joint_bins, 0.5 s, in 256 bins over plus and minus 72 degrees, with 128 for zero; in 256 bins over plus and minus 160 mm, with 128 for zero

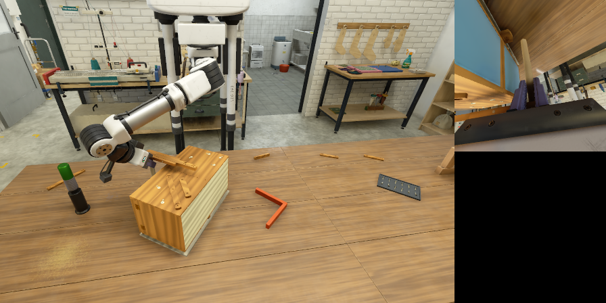R joints -3 100 113 70 -128 -110 -29, 667 -219 929, -57 36 -74, -54 -84 1, 15. Torso joints 661. Base. Camera 1326 -65 1380, -83 14 -54, 16 99 2

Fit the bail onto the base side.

128 127 131 125 130 129 133 1 127 128 128 128
